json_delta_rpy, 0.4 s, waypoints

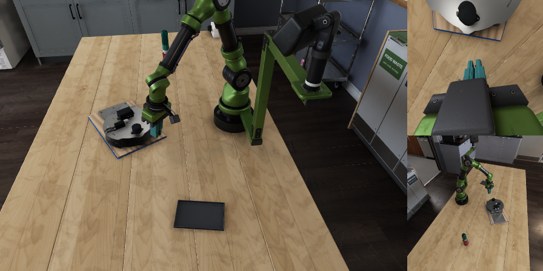R 318 158 102, 13 -12 -98, -66 -75 0, 6. Camera 250 957 765, -9 -75 -65, -99 13 0

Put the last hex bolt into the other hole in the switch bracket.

{"arm": {"position": {"x": 34.6, "y": -83.2, "z": 0.3}, "rotation": {"roll": -0.3, "pitch": 0.1, "yaw": -6.2}, "grip": 0.00}}
